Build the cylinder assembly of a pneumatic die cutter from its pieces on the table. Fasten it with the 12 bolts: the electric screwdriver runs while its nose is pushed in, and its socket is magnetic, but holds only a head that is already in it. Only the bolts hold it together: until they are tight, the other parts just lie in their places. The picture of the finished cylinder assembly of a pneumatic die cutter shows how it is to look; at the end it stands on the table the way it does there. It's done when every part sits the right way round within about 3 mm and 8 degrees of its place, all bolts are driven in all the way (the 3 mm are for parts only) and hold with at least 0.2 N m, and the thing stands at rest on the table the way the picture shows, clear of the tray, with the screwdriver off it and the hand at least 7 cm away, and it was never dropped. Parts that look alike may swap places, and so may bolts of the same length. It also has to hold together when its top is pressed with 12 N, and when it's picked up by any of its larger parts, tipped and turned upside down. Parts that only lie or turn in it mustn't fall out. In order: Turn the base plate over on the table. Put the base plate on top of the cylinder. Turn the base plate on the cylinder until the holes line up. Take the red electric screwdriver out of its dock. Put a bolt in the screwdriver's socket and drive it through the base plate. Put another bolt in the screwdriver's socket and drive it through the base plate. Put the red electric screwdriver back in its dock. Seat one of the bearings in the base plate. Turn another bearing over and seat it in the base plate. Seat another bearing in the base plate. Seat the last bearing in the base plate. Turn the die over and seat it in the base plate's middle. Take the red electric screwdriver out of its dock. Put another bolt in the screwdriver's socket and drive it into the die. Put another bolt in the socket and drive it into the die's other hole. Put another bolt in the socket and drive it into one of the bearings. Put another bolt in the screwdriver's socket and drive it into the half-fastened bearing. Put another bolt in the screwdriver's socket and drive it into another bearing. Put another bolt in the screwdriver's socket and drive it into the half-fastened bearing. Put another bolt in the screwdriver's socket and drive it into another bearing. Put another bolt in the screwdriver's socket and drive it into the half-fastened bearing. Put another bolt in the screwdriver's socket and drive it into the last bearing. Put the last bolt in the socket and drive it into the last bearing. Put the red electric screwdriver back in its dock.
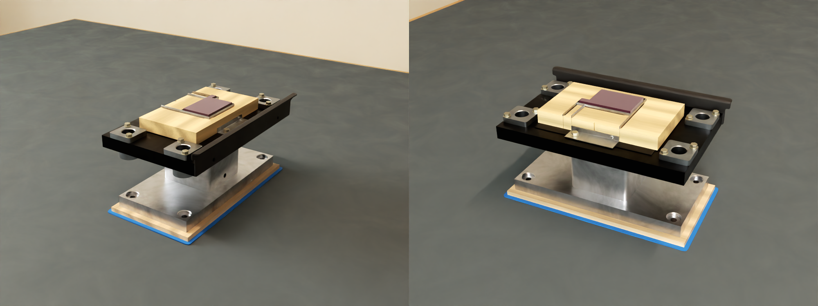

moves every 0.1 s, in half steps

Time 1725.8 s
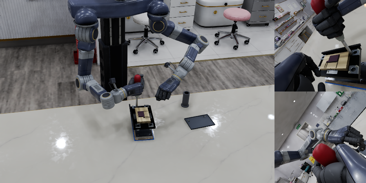C535 R509724612529491595595491470000t535563603i520536571m505536568r491532563l478531560e429749635 L537749592479596480568529567006t518468606i518438608m507456574r490460566l479461560e599711688

hold
R497510500
hold
hold
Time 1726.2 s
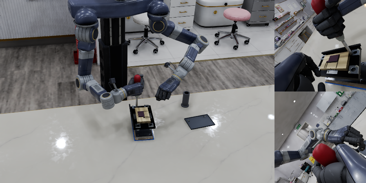C535 R509725613529492595595491470000t535563603i520536571m505536568r491532563l478531560e429749635 L537749592479596480568529567006t518468606i518438608m507456574r490460566l479461560e599710688

hold
hold
Rm500509488
hold
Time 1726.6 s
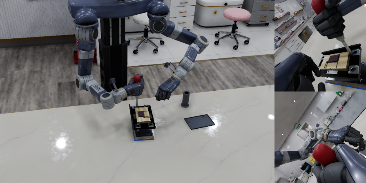C535 R509725613529491595595491470000t535563603i520536571m505536568r491532563l478531560e429749635 L537749592479596480568529567006t518468606i518438608m507456574r490460566l479461560e599710688

Rr499512492
R500510500
hold
hold
